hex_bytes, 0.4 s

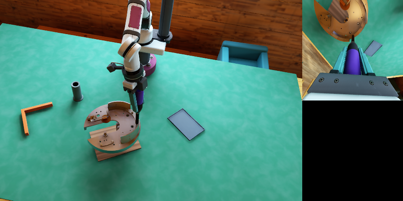R 13 799 629, 15 99 -7, 50 -1 86, 35. Camera 1042, 6 77 63, 100 -7 0

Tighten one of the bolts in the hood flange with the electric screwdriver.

80480081F800800800FFF
